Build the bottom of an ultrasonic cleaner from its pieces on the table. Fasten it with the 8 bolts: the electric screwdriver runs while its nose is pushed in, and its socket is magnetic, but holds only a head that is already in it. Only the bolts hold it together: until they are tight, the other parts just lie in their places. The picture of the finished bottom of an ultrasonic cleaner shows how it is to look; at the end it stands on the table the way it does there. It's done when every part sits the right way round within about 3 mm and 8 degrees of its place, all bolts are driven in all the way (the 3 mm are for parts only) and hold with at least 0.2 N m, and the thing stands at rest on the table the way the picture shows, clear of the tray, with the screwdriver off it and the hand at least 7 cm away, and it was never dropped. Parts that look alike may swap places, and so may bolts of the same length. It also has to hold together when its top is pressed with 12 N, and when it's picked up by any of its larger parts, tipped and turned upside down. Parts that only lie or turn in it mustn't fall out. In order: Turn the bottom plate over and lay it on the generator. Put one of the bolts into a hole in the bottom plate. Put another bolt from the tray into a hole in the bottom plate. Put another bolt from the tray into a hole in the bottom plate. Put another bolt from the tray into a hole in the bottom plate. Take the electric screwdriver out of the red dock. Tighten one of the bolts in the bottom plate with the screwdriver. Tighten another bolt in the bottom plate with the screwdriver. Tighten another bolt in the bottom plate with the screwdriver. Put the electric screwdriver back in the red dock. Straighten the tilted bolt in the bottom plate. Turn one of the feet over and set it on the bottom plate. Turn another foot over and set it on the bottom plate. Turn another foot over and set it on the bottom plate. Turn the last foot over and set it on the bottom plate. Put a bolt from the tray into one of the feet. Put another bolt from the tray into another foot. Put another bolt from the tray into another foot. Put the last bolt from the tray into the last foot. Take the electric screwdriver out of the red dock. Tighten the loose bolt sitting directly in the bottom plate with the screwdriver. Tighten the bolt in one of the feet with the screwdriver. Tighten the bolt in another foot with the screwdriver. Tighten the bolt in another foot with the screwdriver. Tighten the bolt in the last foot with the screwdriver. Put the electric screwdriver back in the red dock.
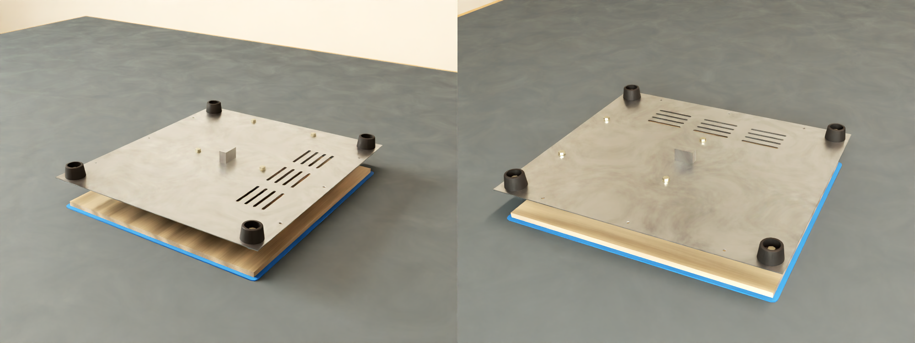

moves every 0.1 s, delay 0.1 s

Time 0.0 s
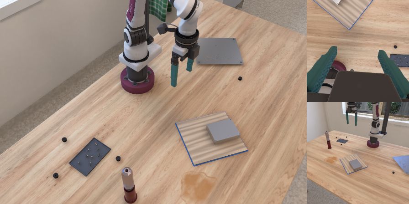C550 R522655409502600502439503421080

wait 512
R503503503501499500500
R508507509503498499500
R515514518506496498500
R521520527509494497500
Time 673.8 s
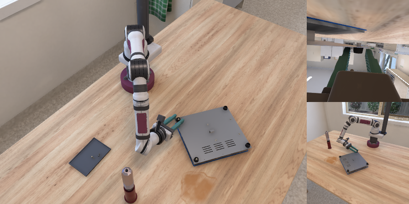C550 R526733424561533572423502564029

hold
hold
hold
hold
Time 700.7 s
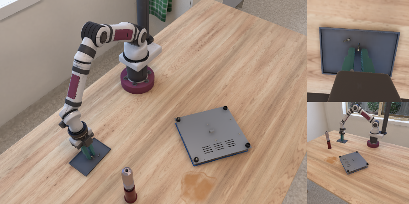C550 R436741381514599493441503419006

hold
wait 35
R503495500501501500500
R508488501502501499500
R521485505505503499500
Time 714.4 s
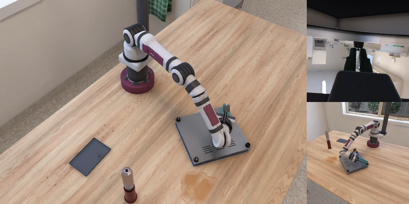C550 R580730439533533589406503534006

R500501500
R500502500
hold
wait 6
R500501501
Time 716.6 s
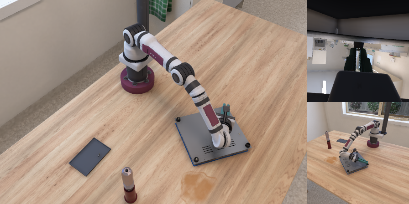C550 R580730439533533589406503534006

R500499500
hold
hold
hold
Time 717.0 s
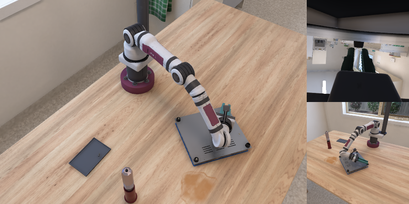C550 R580730439533533589406503534013

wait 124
R499497499500501501500
R496490496500503503500
R488486490500506507497
R477488483500511513507
R469492480501515517500
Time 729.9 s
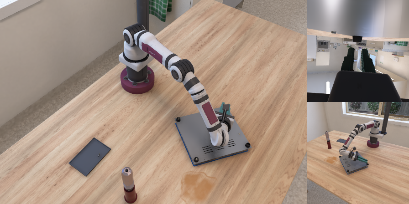C550 R578727437536534587408499538013

R463495479502517520500
R461497480503517521500
R459499481503518521500
R458500482503518520500
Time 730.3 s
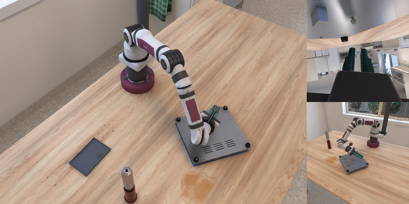C550 R564724429546543578423475559010

R458501481503519520500
R457502481503519520500
R456502481503519520500
R455503481503519520500
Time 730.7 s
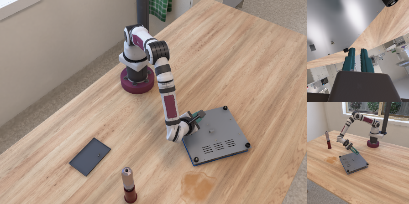C550 R548723422553553566452454575010

R454504482504520520500
R454504482504520519500
R455504482503520519500
R455504481503520520500
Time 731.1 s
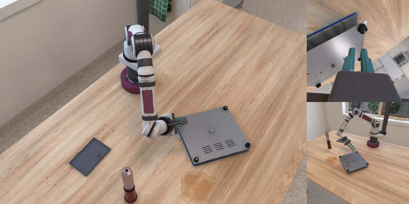C550 R530724415555564554488442580010

R455504481503520520500
R454504482502521519500
R453505483502521519500
R453505483502521519500
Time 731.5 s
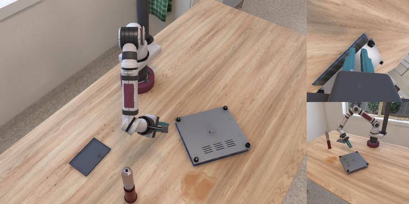C550 R512725407551575541528440575010

R453506482502521519500
R452506482502521519500
R452506483502521519500
R452506483502521519500
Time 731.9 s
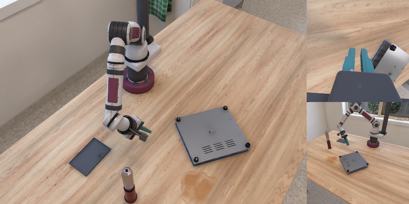C550 R494728400541586530563449559010

R452506483501521519500
R452505483501521520500
R453504483501522520500
R453505483500522519500
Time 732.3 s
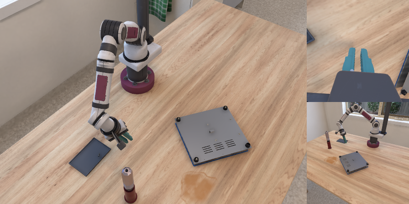C550 R475730394526594523588467535010

R454506484499522518500
R455507485499521518500
R458507486499519517500
R467509489498515513500
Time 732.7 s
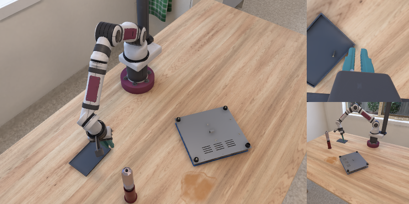C550 R457733387509598518599490505010

R481512493498509508500
R491511496499504505500
R497507498
R499502499
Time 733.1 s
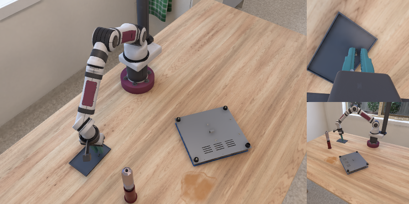C550 R448737384500599516599502490010

R500500500
hold
hold
hold
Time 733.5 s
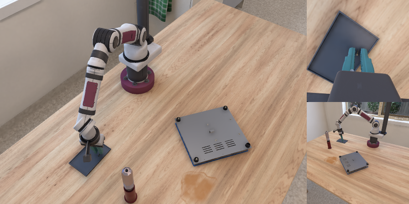C550 R448738384499599516599503490010

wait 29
R500501499500501500500
R500503498500504500500
R500505498500505500500
R499507499500504500500
R499507499500502500500
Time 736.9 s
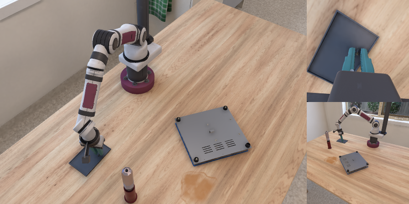C550 R448739383499599516599503485010

R500506499
R501505500
hold
hold
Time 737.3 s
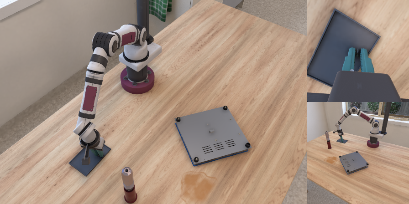C550 R448741383500599516599503484010

hold
R500500500500500500490
hold
hold
hold
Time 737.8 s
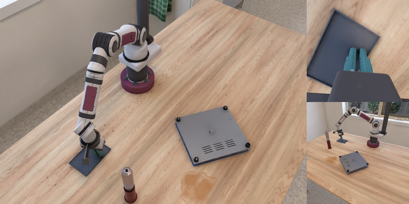C550 R448741383500599516599503484006

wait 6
R498499501
R497499501
R496499502
R497500502
R498500502
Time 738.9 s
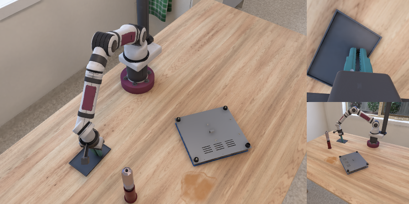C550 R447741383500599516599503484006

R498501501500500500515
R499501500500500500504
hold
hold
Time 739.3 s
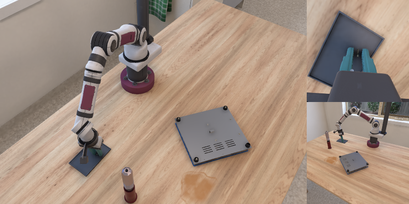C550 R446741384500599516599503484021

hold
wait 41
R500500499
R499500495
R499501492500499500500
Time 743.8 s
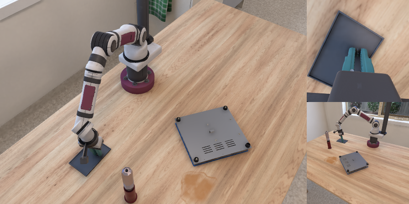C550 R446741383500599516599503484010

R499501492500498500500
R499501494499498500490
hold
hold
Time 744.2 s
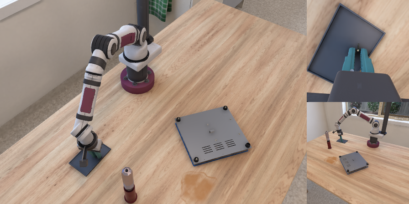C550 R446741381500599516599503486006

hold
R500501500
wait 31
R504496500500499499500
R510489500499498497500
R522486499497494494500
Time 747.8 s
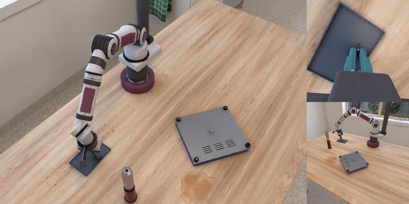C550 R447740380500599515599502487006

R536488499495489490500
R547490499494486487500
R553490500493485485500
R555491501492485485500
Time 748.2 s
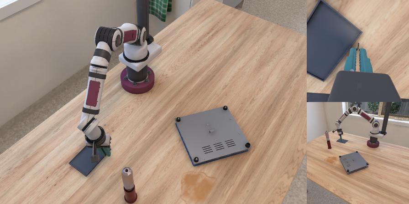C550 R459736380509599510600491500006

R554492502491485485500
R555492503491485486500
R555491503491486486500
R556492503491486486500
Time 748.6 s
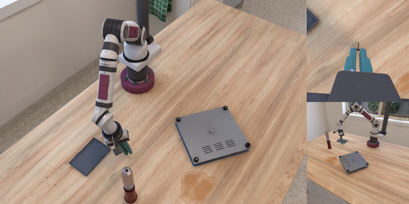C550 R481732382526596501594474523006

R556492502490486486500
R555492502490486486500
R554490502490486487500
R554490502490486487500
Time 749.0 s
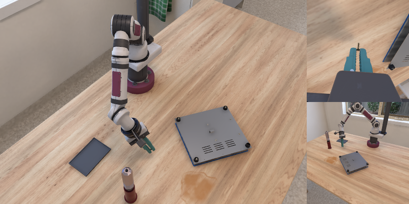C550 R503728383543590496581463545006

R555490502489486487500
R555492503489486487500
R554493504488487487500
R555493504488487487500
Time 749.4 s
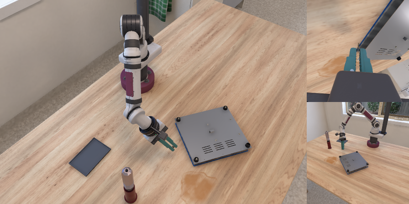C550 R524725385558581493564460565006

R555494504488487487500
R555495504488487487500
R554495504487487487500
R554495504486488488500
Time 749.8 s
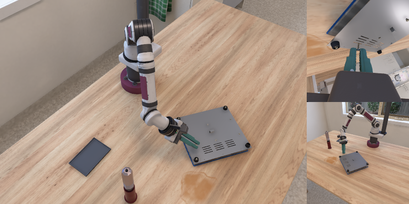C550 R546723387572569493544463582006

R553496504486488488500
R554497504486488487500
R555498505486489487500
R555498506485489487500
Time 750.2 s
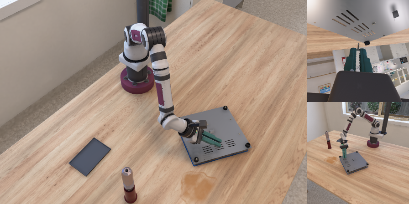C550 R567722389583555495523475594006

R553498508485489487500
R548501508486490487500
R542505508488492489500
R529509506491495492500
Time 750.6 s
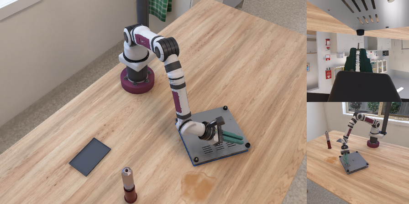C550 R588722392592540499505492600006

R515512503495498495500
R504510501
R501504500
R500501500
